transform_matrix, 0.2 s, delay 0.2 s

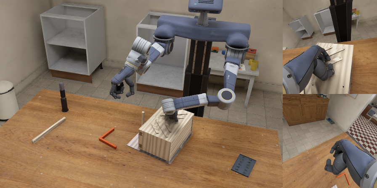R 716 -243 515, 23 22 -95, 55 -84 -7, 12, tips 17 28 107, 17 66 107, 7 44 74, -10 40 66, -22 39 59. L 311 -62 159, -20 28 -94, 91 40 -7, 4, tips 18 -33 107, 18 -58 108, 7 -45 63, -10 -43 56, -21 -42 51. Base. Camera 1745 127 1230, -81 -23 -53, -28 96 2
right matrix: 0.807 0.546 0.226 0.716 0.502 -0.835 0.224 -0.243 0.311 -0.067 -0.948 0.515; gripper: 0.012; thumb: 0.017 0.028 0.107; index: 0.017 0.066 0.107; middle: 0.007 0.044 0.074; ring: -0.010 0.040 0.066; little: -0.022 0.039 0.059
left matrix: -0.356 0.914 -0.195 0.311 0.872 0.400 0.282 -0.062 0.336 -0.070 -0.939 0.159; gripper: 0.004; thumb: 0.018 -0.033 0.107; index: 0.018 -0.058 0.108; middle: 0.007 -0.045 0.063; ring: -0.010 -0.043 0.056; little: -0.021 -0.042 0.051
base: 0.000 0.000 0.000

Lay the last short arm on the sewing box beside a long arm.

right matrix: 0.807 0.546 0.226 0.716 0.502 -0.835 0.223 -0.243 0.311 -0.067 -0.948 0.515; thumb: 0.017 0.027 0.107; index: 0.017 0.065 0.107; middle: 0.007 0.044 0.073; little: -0.022 0.039 0.058
left matrix: -0.355 0.914 -0.195 0.310 0.872 0.400 0.283 -0.062 0.337 -0.070 -0.939 0.157; gripper: 0.006; thumb: 0.018 -0.031 0.107; index: 0.018 -0.060 0.109; ring: -0.010 -0.043 0.055; little: -0.021 -0.041 0.051
